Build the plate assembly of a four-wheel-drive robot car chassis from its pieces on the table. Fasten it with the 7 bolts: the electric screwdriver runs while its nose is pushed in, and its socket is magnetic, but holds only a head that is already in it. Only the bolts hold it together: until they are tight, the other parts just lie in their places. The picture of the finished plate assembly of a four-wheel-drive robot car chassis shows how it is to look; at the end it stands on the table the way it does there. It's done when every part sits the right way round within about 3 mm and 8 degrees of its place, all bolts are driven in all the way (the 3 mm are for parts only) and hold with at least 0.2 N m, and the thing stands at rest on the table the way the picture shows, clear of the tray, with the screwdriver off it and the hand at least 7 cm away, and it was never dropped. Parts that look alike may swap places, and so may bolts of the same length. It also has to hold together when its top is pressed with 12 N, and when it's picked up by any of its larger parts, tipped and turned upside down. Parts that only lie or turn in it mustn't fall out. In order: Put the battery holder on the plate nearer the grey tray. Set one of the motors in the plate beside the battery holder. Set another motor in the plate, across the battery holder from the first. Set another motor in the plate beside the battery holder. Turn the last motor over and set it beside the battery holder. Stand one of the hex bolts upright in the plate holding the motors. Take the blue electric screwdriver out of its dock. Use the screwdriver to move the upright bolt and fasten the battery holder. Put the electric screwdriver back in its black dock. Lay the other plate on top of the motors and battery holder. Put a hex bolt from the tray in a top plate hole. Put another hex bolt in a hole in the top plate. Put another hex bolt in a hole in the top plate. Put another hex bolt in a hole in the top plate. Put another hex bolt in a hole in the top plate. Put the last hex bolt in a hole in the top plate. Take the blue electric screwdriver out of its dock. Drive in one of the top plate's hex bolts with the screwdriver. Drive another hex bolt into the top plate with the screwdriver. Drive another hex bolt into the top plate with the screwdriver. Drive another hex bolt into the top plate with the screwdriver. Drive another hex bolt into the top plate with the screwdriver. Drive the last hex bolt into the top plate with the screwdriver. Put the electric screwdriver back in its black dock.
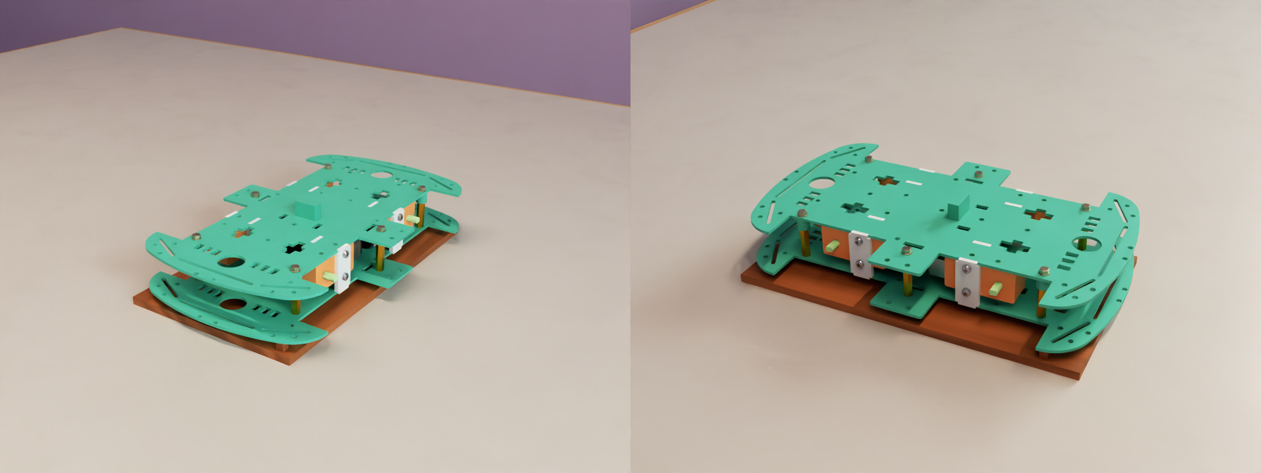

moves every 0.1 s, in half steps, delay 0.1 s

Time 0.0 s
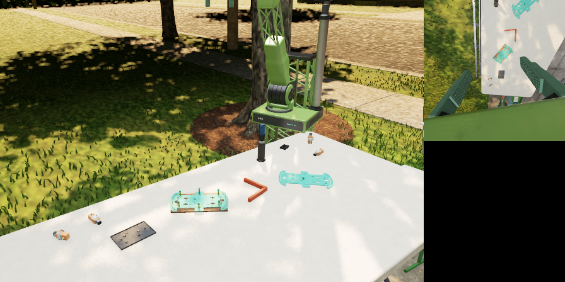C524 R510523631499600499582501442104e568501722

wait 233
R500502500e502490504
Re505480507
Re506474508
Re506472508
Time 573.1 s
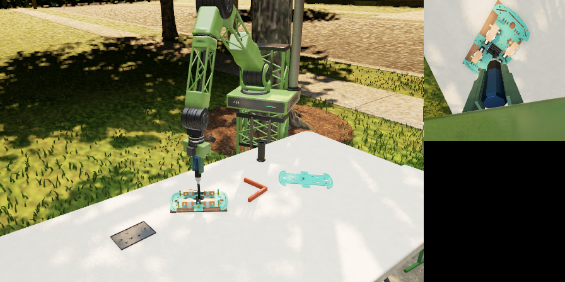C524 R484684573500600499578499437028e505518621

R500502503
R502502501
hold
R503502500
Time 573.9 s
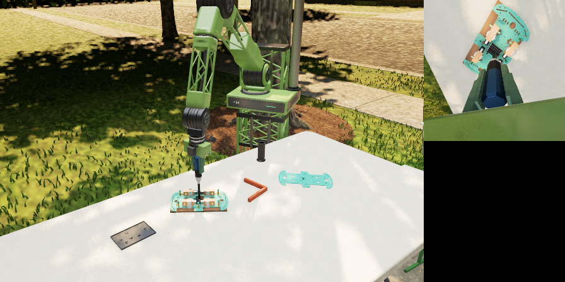C524 R484684573499600499578500437028e506518621

R500502497
hold
R498502499
hold
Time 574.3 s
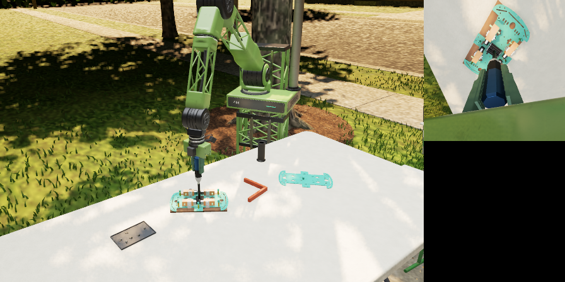C524 R484685573500600500578500437028e505518621

hold
R500500500
hold
hold
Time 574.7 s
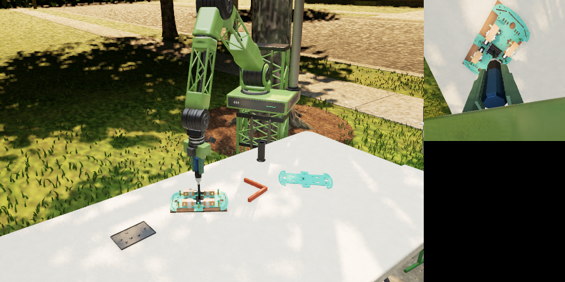C524 R484685573500600499578500437028e505518620

hold
hold
R500498500
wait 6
R500500500
R500502500
R500502500
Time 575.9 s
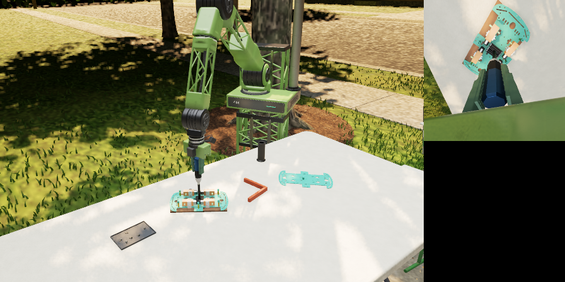C524 R484686573500600499578500437028e505519620

R500502500
R500504500
hold
R500506500
hold
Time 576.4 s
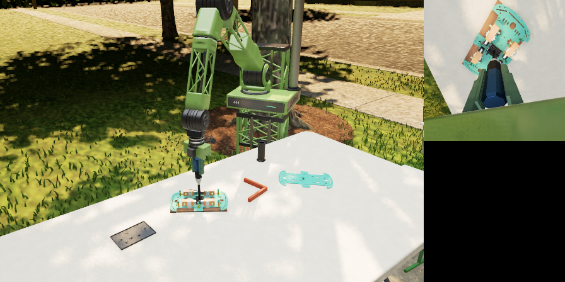C524 R484686573500600499578500437028e505519620

R500506500
R500506500
hold
R500506500
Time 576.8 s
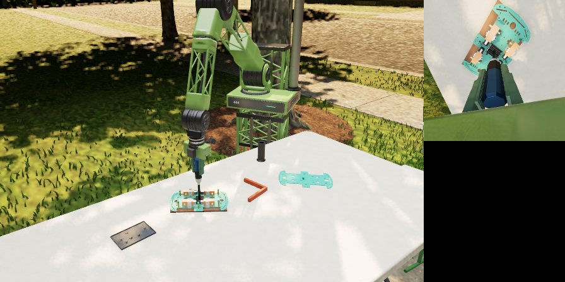C524 R484686573500600499578500437028e505519620

hold
R500508500
hold
hold
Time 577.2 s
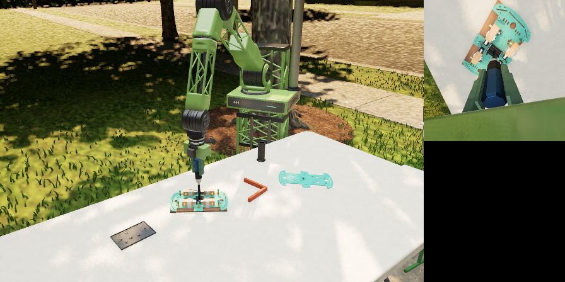C524 R484687573500600499578500437028e505519620

hold
hold
R500508500
hold
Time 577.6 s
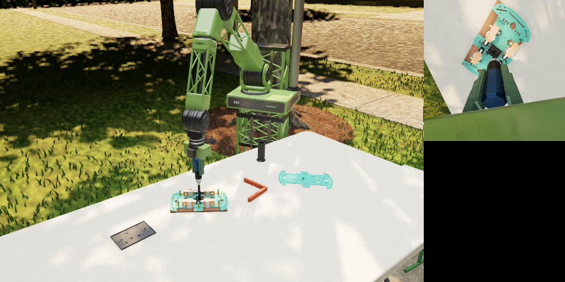C524 R484687573500600499578500437028e505519620

R500508500
hold
hold
R500508500
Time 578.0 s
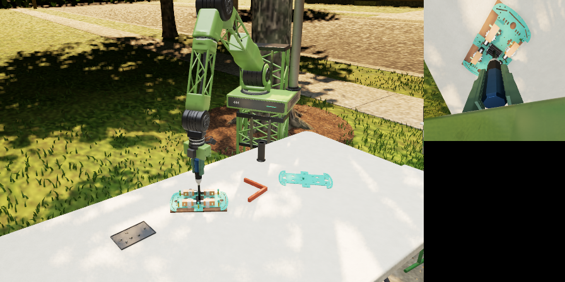C524 R484687573500600499578500437028e505519620

hold
R500508500
hold
R500508500
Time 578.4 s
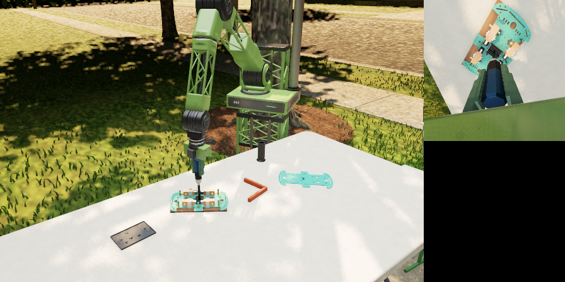C524 R484687573499600499578500437028e505520620

hold
R500508500
hold
hold
